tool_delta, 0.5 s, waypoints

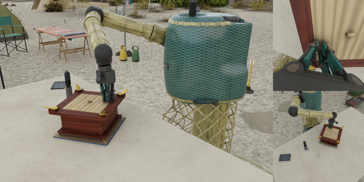R -147 499 1164, 4 100 7, -81 -1 59, 12. Base. Camera 661, 0 37 93, 100 1 0

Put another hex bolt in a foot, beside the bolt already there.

R489534457500505501500 B500500500
